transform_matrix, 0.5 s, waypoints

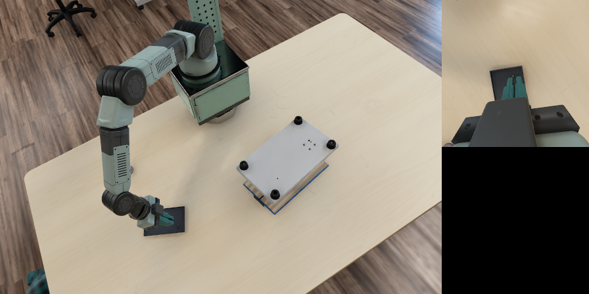R 399 -401 70, 17 37 -91, 90 -43 -1, 6. Camera 894 -322 1084, -53 18 -83, 49 86 -13
matrix: 0.399 0.902 0.166 0.399 0.822 -0.432 0.369 -0.401 0.405 -0.011 -0.914 0.070; gripper: 0.006

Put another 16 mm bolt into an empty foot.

matrix: 0.411 0.897 0.162 0.396 0.837 -0.441 0.325 -0.403 0.363 0.003 -0.932 0.028; gripper: 0.000
